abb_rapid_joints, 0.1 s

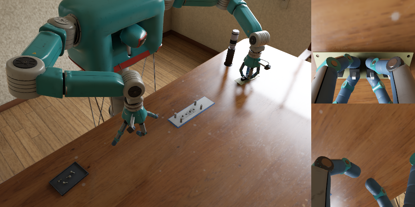R joints 83 67 -83 113 -88 76 65, 432 -260 119, 0 0 -100, -100 6 0, 14, tips 0 -14 111, 93 0 111, 0 14 111, -96 0 108. L joints 61 73 -75 84 -90 70 -33, 484 455 24, 0 0 -100, 56 -83 0, 17, tips 0 14 122, 15 0 122, 0 -16 123, -16 0 122. Torso joints 392. Base. Camera 917 -643 816, -52 52 -67, 70 71 1
T_ROB_R: MoveAbsJ [83.2,67.2,-83.3,112.6,-87.9,76.4,65.4], vmax, fine, tool0;
T_ROB_R: g_MoveTo 14.3;
T_ROB_R: Set_thumb [0.0,-13.9,111.3];
T_ROB_R: Set_index [93.1,0.0,111.3];
T_ROB_R: Set_middle [0.0,13.9,111.3];
T_ROB_R: Set_ring [-96.2,0.0,108.5];
T_ROB_L: MoveAbsJ [61.1,72.9,-74.6,83.7,-89.6,70.1,-32.5], vmax, fine, tool0;
T_ROB_L: g_MoveTo 16.7;
T_ROB_L: Set_thumb [0.0,14.3,122.4];
T_ROB_L: Set_index [14.8,0.0,122.2];
T_ROB_L: Set_middle [0.0,-15.7,122.6];
T_ROB_L: Set_ring [-15.9,0.0,122.5];
Set_torso [392.0];
Set_base [0.0,0.0,0.0];

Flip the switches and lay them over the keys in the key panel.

T_ROB_R: MoveAbsJ [83.3,66.9,-83.2,112.5,-87.7,76.6,65.5], vmax, fine, tool0;
T_ROB_R: g_MoveTo 26.4;
T_ROB_R: Set_thumb [0.0,-22.9,111.3];
T_ROB_R: Set_index [96.5,0.0,108.0];
T_ROB_R: Set_middle [0.0,22.9,111.2];
T_ROB_R: Set_ring [-96.3,0.0,109.0];
T_ROB_L: MoveAbsJ [61.2,73.0,-74.5,83.8,-89.6,70.2,-32.4], vmax, fine, tool0;
T_ROB_L: g_MoveTo 2.0;
T_ROB_L: Set_thumb [0.0,0.7,115.2];
T_ROB_L: Set_index [-3.2,0.0,112.2];
T_ROB_L: Set_middle [0.0,4.3,111.6];
T_ROB_L: Set_ring [4.3,0.0,111.3];
